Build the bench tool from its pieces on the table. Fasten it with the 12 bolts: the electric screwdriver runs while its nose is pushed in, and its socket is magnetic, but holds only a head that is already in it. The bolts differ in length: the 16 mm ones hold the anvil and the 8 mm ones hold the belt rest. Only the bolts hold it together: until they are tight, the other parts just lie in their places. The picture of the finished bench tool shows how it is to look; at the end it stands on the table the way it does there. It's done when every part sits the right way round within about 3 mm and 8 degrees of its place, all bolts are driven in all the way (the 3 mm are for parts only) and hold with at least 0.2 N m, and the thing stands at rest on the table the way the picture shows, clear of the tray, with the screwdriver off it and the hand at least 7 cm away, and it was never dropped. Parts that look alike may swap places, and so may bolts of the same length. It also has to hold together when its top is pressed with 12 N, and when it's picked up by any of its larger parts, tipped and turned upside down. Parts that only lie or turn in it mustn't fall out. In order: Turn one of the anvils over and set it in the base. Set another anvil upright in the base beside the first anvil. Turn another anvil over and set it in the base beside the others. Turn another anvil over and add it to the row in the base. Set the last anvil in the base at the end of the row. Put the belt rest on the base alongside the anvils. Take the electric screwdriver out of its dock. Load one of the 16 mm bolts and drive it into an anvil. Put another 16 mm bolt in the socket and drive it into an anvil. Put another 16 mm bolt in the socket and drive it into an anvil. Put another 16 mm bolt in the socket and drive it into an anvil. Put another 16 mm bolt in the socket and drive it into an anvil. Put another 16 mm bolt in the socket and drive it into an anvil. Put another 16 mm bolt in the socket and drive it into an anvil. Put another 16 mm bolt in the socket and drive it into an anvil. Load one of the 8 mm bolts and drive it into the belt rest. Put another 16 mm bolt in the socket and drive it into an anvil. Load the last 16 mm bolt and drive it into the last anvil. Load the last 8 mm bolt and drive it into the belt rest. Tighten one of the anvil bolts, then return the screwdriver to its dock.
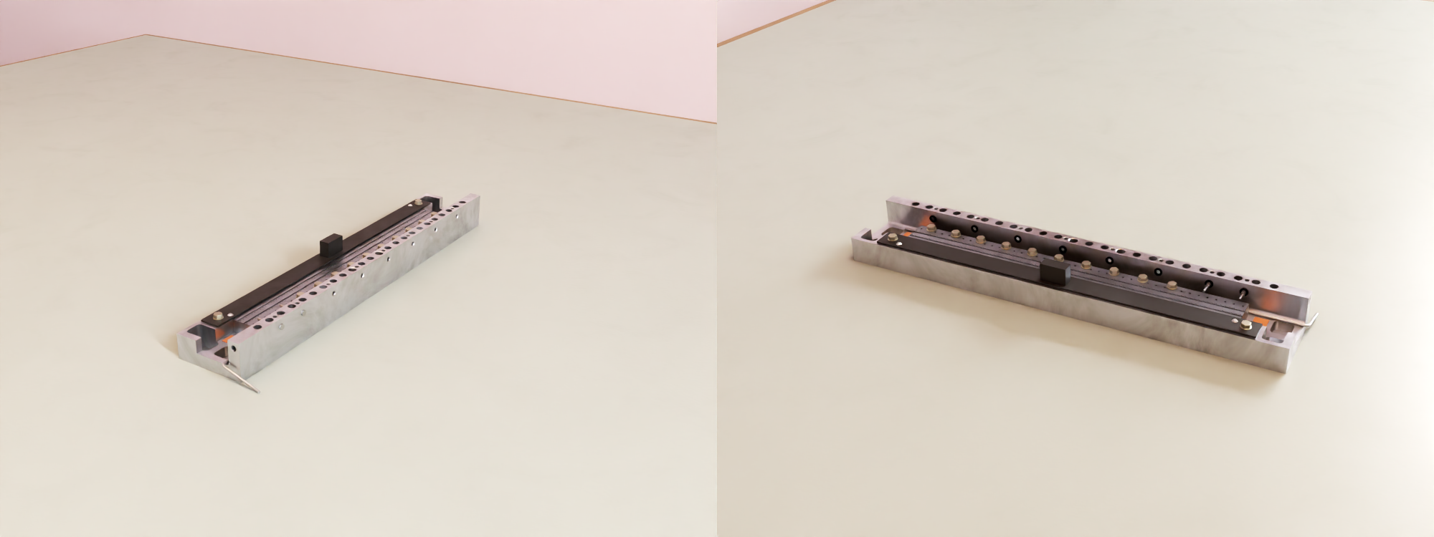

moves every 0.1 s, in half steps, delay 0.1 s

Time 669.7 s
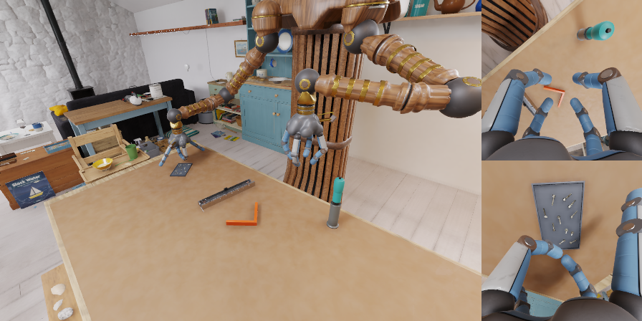C529 R398667571497600505443494582004t500488663i640500663m500512663r357500660e472592644 L551608445499600500582501443063t500543678i540500678m500460678r460500678e652548409

Ri504500496 L582500454
L575498458
L564498464
L553498470
L542498477
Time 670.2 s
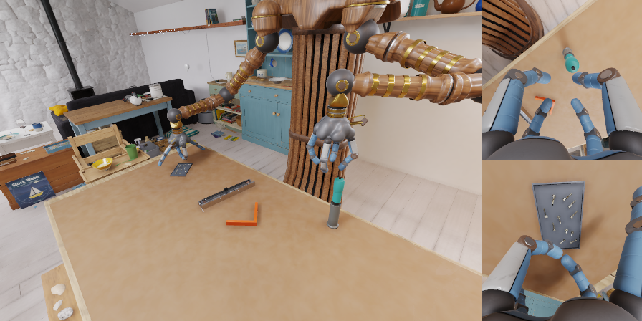C529 R398667571497600505443494582004t500488663i645500658m500512663r354500658e472592644 L574608432499600500582501443065t500543679i543500678m500457678r457500679e679543420

L531496483
L521498492
L509498496
hold
hold
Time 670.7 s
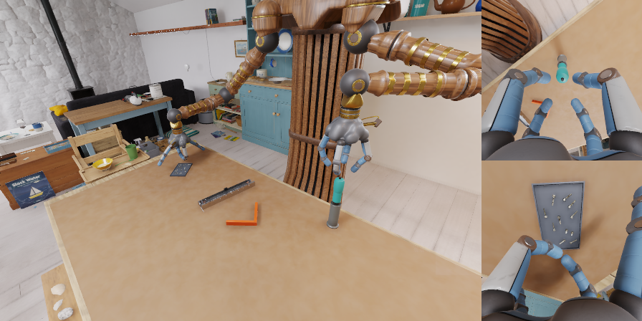C529 R398667571497600505443494582004t500488663i646500657m500512663r354500658e472592644 L582608428499600500582501443066t500543679i543500678m500457679r457500679e687541425

hold
hold
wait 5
L502500502
L504514501e500502502
L508532498
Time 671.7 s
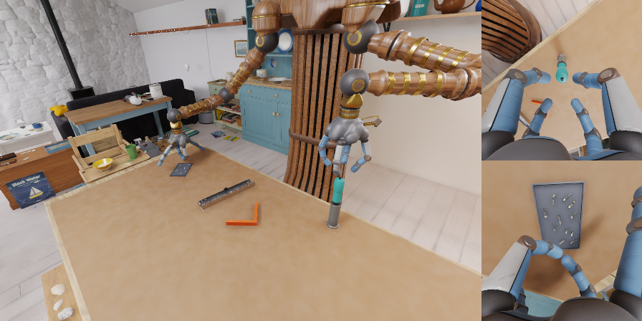C529 R398667571497600505443494582004t500488663i646500657m500512663r354500658e472592644 L582608427499600500582500443066t500543679i543500678m500457679r457500679e686541425

L508546498
L506552501
L504552501
L502550502
L500544502
